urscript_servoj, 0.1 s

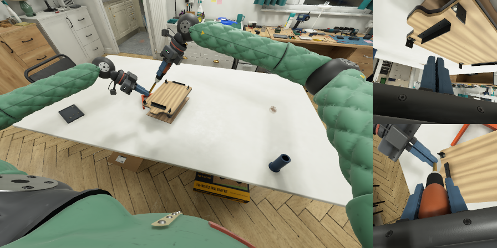R joints 87 13 -80 95 -74 68 4, 679 276 281, -21 55 -81, 92 -15 -35, 34. L joints 24 76 -25 121 106 -58 140, 646 362 172, 25 -67 -69, 94 34 1, 2. Torso joints 607. Camera 138 25 602, 63 15 -76, 24 -97 0
servoj([1.5215, 0.2219, -1.3986, 1.6560, -1.2966, 1.1860, 0.0779]) # right
rq_move(176) # right
servoj([0.4237, 1.3233, -0.4408, 2.1070, 1.8554, -1.0162, 2.4353]) # left
rq_move(251) # left
set_torso([0.607])

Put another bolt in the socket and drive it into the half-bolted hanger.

servoj([1.5219, 0.2227, -1.3988, 1.6579, -1.2996, 1.1827, 0.0804]) # right
rq_move(255) # right
servoj([0.4226, 1.3236, -0.4401, 2.1079, 1.8548, -1.0133, 2.4334]) # left
rq_move(216) # left
